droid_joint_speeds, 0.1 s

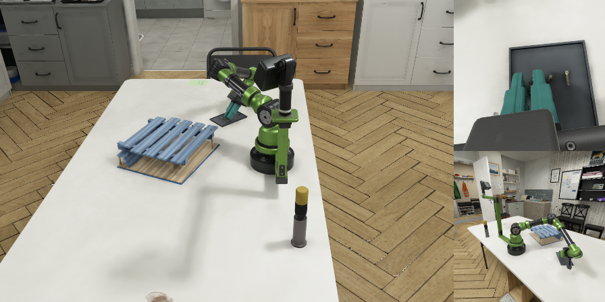R joints 39 72 -64 92 22 143 134, 194 -345 27, 49 54 -69, 74 -67 0, 10. Camera 27 1501 971, 8 -85 -52, -100 -8 -3

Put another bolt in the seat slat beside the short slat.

[-0.03, 0.05, -0.01, 0.03, 0.05, -0.01, -0.02, 0.90]
